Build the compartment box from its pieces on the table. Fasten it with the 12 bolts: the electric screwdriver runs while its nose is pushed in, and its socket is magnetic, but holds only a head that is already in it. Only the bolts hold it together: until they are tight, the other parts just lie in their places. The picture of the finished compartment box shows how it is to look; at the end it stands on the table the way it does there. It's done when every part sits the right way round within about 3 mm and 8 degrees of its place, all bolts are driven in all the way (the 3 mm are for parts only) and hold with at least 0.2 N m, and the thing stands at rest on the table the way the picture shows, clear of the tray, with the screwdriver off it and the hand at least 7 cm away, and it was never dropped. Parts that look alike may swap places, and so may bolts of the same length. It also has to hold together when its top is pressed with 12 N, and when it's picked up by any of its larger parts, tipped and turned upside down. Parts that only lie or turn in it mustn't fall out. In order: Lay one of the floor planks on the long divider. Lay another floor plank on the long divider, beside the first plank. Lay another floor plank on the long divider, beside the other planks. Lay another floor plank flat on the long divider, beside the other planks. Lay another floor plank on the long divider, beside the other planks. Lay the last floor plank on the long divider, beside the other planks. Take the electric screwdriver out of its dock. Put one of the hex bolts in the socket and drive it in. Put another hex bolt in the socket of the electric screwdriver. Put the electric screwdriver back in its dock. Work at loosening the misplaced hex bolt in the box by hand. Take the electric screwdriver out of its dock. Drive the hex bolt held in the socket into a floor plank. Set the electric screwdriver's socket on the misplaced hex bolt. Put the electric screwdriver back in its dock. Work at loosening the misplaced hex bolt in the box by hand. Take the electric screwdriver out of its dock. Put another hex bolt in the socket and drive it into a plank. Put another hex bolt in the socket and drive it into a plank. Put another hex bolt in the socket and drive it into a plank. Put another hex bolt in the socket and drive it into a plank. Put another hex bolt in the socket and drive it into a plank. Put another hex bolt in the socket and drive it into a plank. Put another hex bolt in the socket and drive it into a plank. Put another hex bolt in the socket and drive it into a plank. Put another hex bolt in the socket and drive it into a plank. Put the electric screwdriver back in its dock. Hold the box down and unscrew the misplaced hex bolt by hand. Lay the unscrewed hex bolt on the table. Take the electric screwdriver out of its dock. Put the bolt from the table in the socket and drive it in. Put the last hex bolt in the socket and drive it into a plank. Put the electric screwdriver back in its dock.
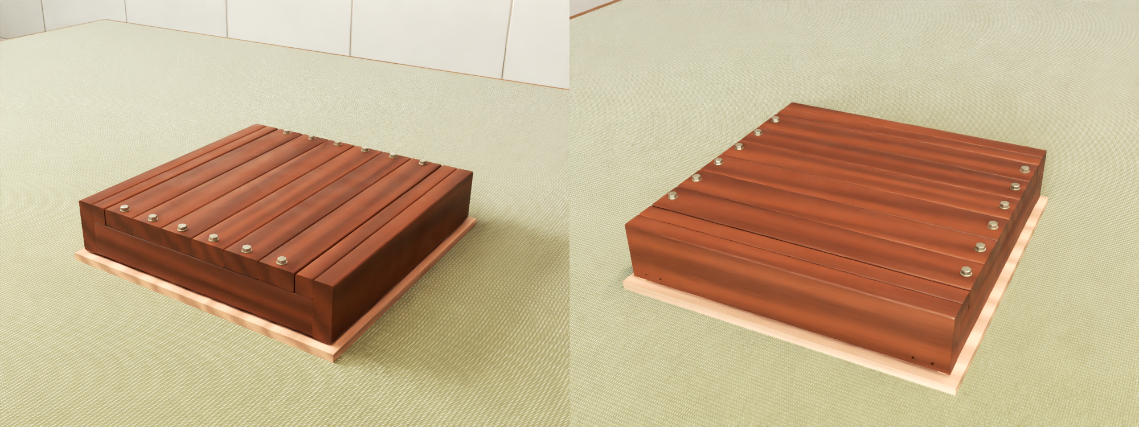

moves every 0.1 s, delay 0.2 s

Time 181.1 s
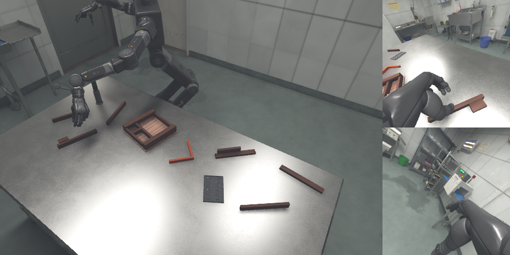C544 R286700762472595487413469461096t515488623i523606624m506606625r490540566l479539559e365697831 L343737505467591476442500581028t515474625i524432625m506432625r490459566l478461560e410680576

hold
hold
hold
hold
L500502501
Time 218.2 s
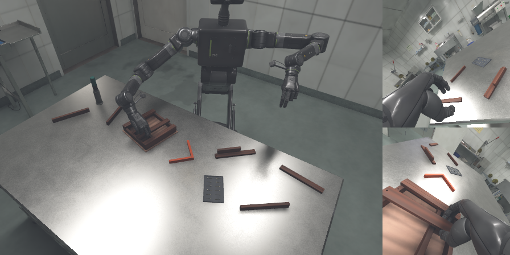C544 R434755502506600504570499429022t514529624i523565625m506566625r490543556l478542551e426709592 L614699502492595470528531591036t515478625i524428625m507427625r490460566l479461560e679663596

R501502500500501500500
R502501500500503500500
R502500499500504500500
R503500499500504500500
R503500499500503500500
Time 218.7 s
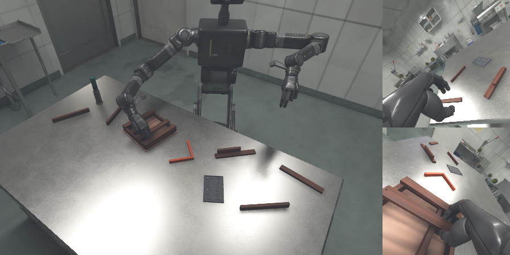C544 R434756502505600504569499427022t514529624i523565625m506566625r490543556l478542551e426710592 L614699502492595470528531591036t515478625i524428625m507427625r490460566l479461560e679663596

R501500500500501500500
R500501501500498500500
R500501501500497500500
R500501501
R500500501501499500500
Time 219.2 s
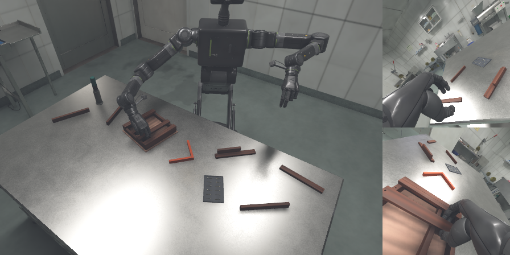C544 R434757502505600504568499427022t514529624i523565625m506566625r490543556l478542551e426710593 L614699502492595470528531591036t515478625i524428625m507427625r490460566l479461560e679663596

hold
hold
hold
R500500501
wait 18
Rt505530489
hold
hold
hold
hold
hold
hold
hold
hold
hold
hold
hold
hold
hold
hold
hold
Rt503520494i499490497m500491497
Rt501505499i500498499m500498499
Rt500499500i500501500m500501500
Rt500499500i500501500m500501500
Rt500498500i500501500m500501500
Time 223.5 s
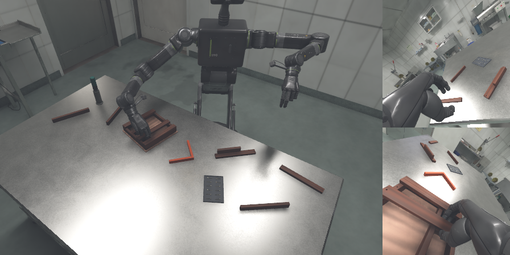C544 R434757502505600504569500428023t514528624i524566625m506566625r490543556l478542551e426710592 L614699502492595470527531591036t515478625i524428625m507427625r490460566l479461560e679663596

Rt500498500i500502500m500502500
Rt500497500i500503500m500503500
Rm500503500
R500498500i499500500m500503500
R500494500i500498500m500503500
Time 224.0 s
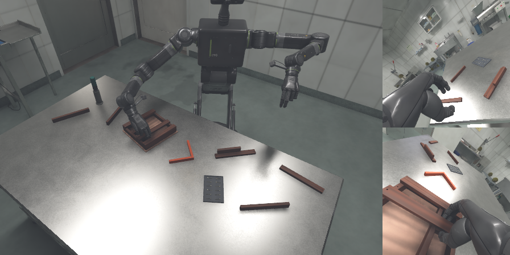C544 R434757503505600505569500427030t514525624i524570625m506569625r490543556l478542551e426710592 L614699502492595470528531591036t515478625i524428625m507427625r490460566l479461560e679663596

R500488500
R500481500m499503501
R500476500t501499500m500499500r500499502l500499501
R501470500i500501500
R501467501m501498500r500498506l501498505
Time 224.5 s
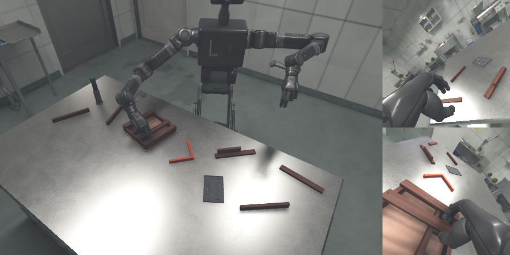C544 R434752502505600504569500427032t514524624i524568625m505572625r490543556l478542551e425709592 L614699502492595470527531591036t515478625i524428625m507427625r490460566l479461560e679663596

R500471501i500502500r500499504l501499504
R500480501
R500490500r500500505l500500502
R500495500
Rr500499503l500500502
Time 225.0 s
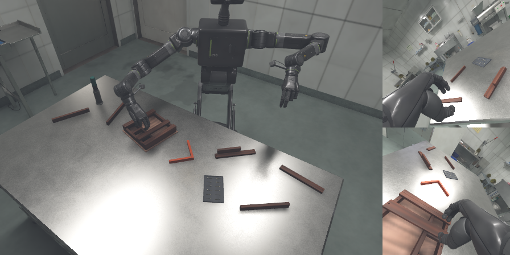C544 R434739502505600505569500428033t515523624i524570625m506570625r490541561l479540556e423704592 L614699502492595470527531591036t515478625i524428625m507427625r490460566l479461560e679663596

Rr500500501l500500502
hold
Rl500500501
Rl500499501
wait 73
R503494502498502500500 L495504498501498500500t500504500i500496500m500496500
R508486503497505499500 L487511494503496500500
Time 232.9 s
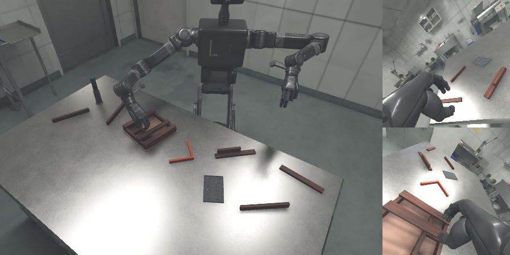C544 R434739502505600505569500428033t515523624i524570625m506570625r490540566l478539559e423704591 L614699502492595470528531591036t515478625i524428625m507427625r490460566l479461560e679663596

R513477505495508499500 L481518490505494500500e488489470
R517472505494510498500 L477522487505493499500
R521468506493513498500 L474525484506491499500
R526467508493515498500 L470529483507490499500e471494453
R529463508492516498500e488494518 L468528481507489500500
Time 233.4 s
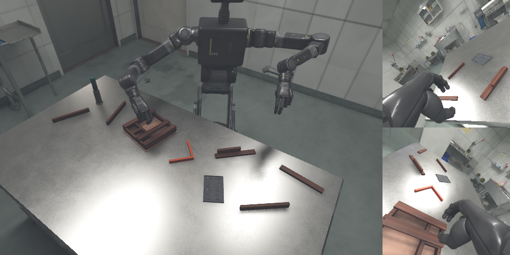C544 R440729504507600496559493420033t515523624i524570625m506570625r490540566l478539559e420702598 L606708497495597476519524595044t515482625i524424625m507423625r490460566l479461560e674660585

R529463509491516497500 L468529480507489500500e462498453
R529469510492515497500 L468533481508489499500
R527464509491515497500 L467525480507490499500
R525469508492514497500 L468531484508490499500
R522474506494513498500 L471530485506491500500
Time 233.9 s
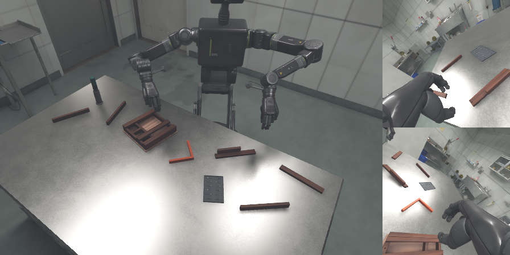C544 R452713507507598481537480409033t515523624i524570625m506570625r490540566l478539559e415699606 L591722488498599488502512599044t515482625i524424625m507423625r490460566l479461560e657659561

R518479504495510499500 L475531487505493500500e463513476
R513485503497507499500 L482531489503494500500
R508491503498504499500 L488531492502496500500
L494531496
L498528498500500500500
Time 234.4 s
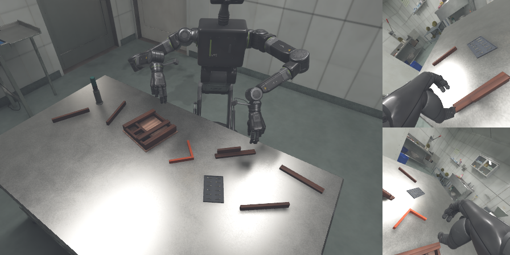C544 R462700510505595469517469406033t515523624i524570625m506570625r490540566l478539559e416700603 L576740480500600500487500599044t515482625i524424625m507423625r490460566l479461560e637665546

L500524499e493512497
L500518500
L500512500
L500507500
hold
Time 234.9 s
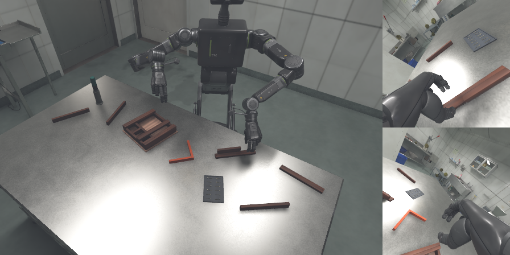C544 R463700510505595469516468406033t515523624i524570625m506570625r490540566l478539559e416700603 L575753479500600500486500599044t515482625i524424625m507423625r490460566l479461560e632673544

hold
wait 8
L501500501
L501504501
L502510501
L502514500
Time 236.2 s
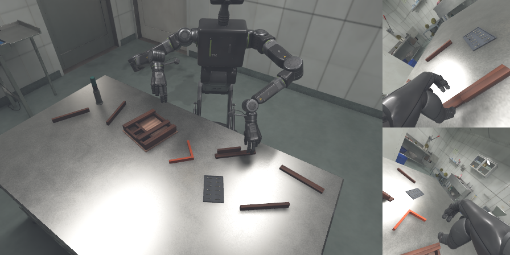C544 R463700510505595469516468406033t515523624i524570625m506570625r490540566l478539559e416700603 L575755479500600500486500599044t515482625i524424625m507423625r490460566l479461560e632675544

L502516500
L502514501
L502511501
L501507501
L501505501
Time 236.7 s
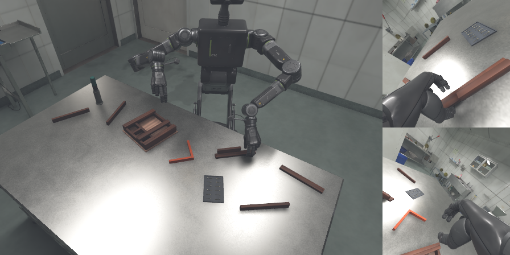C544 R463700510505595469516468406033t515523624i524570625m506570625r490540566l478539559e416700603 L575762478500600500487500599044t515482625i524424625m507423625r490460566l479461560e631679544

L501502501
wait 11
Lt500498500
L501498501t500493500i500505500m500505500
hold
Lt500495500i500505500m500505500
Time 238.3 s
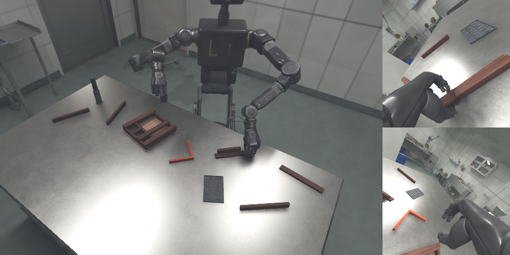C544 R463700510505595469516468406033t515523624i524570625m506570625r490540566l478539559e416700603 L576765479500600500486500599044t515482625i524424625m507423625r490460566l479461560e630681544

Lt500495500i500505500m500505500
Lt500495500i500505500m500505500
Lt500500499i500505500m500505500
Lt500502500i500505500m500505500
Lt501493498i499503499m499502499l500500499
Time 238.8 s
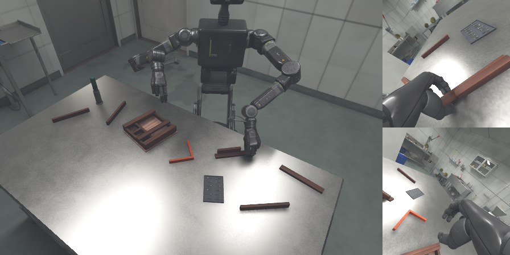C544 R463700510505595469516468406033t515523624i524570625m506570625r490540566l478539559e416700603 L576764479500600500487500599027t515473625i524432625m507432625r490460566l479461560e630681544

Lt502479495i499506498m499505498r500500498l500500498
Lt503468489i498511496m499510495r500500497l500500497
Lt503469488i498514495m500513494r500500497l501500497
Li498516495m500515494r500500497
Lr500500497l501499497
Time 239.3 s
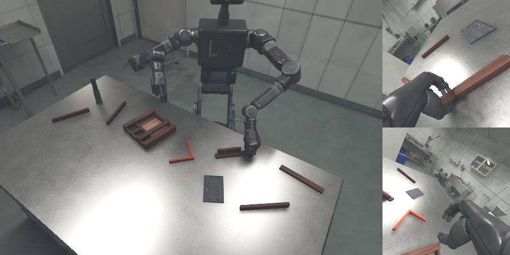C544 R463700510505595469516468406033t515523624i524570625m506570625r490540566l478539559e416700603 L576764479500600500487500599022t515470624i524434625m506433625r490460564l479461557e630681544

Lr500500497
Lr500500497l500500498
Lr500499497l500500498
Rt500498500i500503500m500503500
R506500497501500496500t500494500i500506500m500506500 L500494501r500499498l500499498e498494498
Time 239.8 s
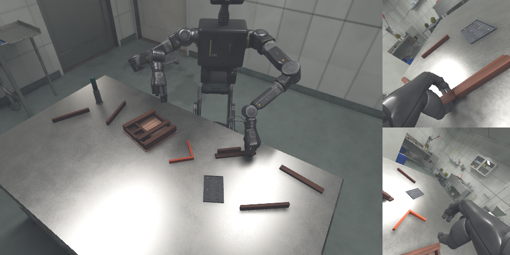C544 R463700510505595469516468406033t515523624i524570625m506570625r490540566l478539559e416700603 L576764479500600500486500599022t515470624i524434625m507433625r490460559l479461554e630681544

R511501491502499491500t500495500 L499487501r500499498
R515502486503499487500 L499477500l500499499
R516502484503499485500 L500471500r500499499
R519503483503499483500 L500462499r499498499l500499500
R520503482503499482500 L499457500500500501500e508476502
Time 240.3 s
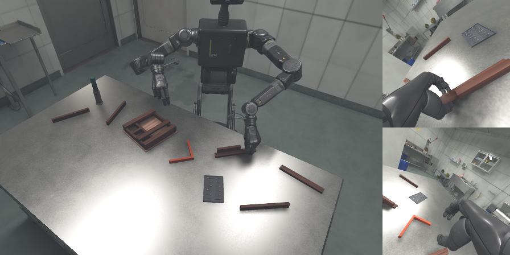C544 R467701507516595472514470406043t515518624i524576625m506576625r490540566l478539559e419703599 L575760479500600500487500599022t515470624i524434625m507433625r490459556l479459551e631677543

R520503481503500481500 L498452499500501503500
R520503481503500481500 L498450499500501504500
R520503480503499481500 L497448499500501505500e509475506
R520503480503499481500 L497448500500500505500
R519504480503499481500 L497449500500500505500m498515494
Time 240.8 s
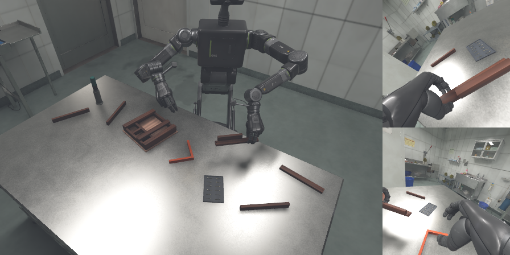C544 R479704496549585479505473404044t515518624i524576625m506576625r490540566l478539559e427711591 L574736478496600500487500599022t515470624i524434625m507433625r490457556l478458551e635666545

R519505481504499481500 L496450500500501506500t504471489
R519505480503500481500 L497449498500501506500e505480506
R520505481503500482500 L498452497500501506500
R520506481503500482500 L496460497500501508500
R520506480504499481500 L494471498500501510500m500514494
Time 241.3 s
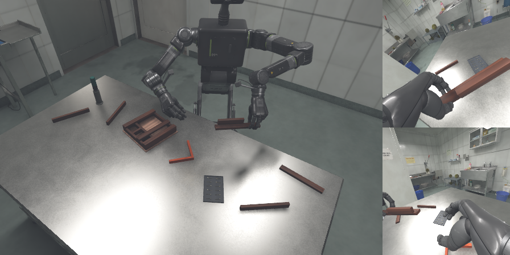C544 R490706485575564485498479402044t515518624i524576625m506576625r490540566l478539559e438717584 L572710477487599499488499599022t515470624i524434625m506434625r490457556l478458551e639655548

R521504480504499481500 L492483497499501513500
R522504481503499481500 L490494496499501515500t503471488
R522504482503500481500 L489505496500502517500
R522505482503500482500e527510486 L488510496499502519500e509518502
R521505482503500482500 L489514495499502519500
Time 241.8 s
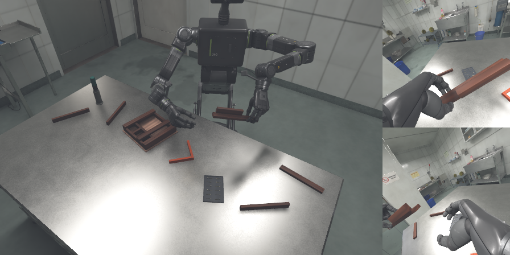C544 R502708475593536491495488401044t515518624i524576625m506576625r490540566l478539559e451722577 L567700475466594499491498600022t515470624i524434625m506434625r490457556l478458551e642654550

R522506482504499482500 L487515495499502519500
R524504484503499484500 L487514494499502520500
R526504487502500487500 L486516495499502520500
R525502491502500491500 L487516495499502519500
R522501494501500494500 L486516494499502519500
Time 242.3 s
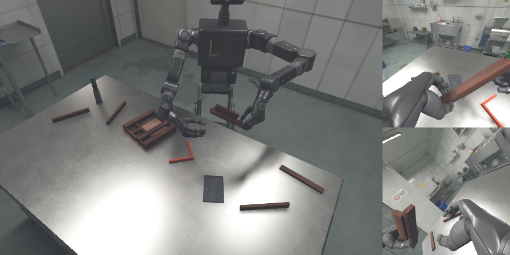C544 R514711466600507494494496400044t515518624i524576625m506576625r490540566l478539559e466725570 L559708471437578500496497600022t515470624i524434625m506434625r490457556l478458551e645666551

R517500497 L486516494499502519500
R512500499 L485517494499502519500
R506498501 L485517495499502520500
L485517495499502519500
L486516494499501519500
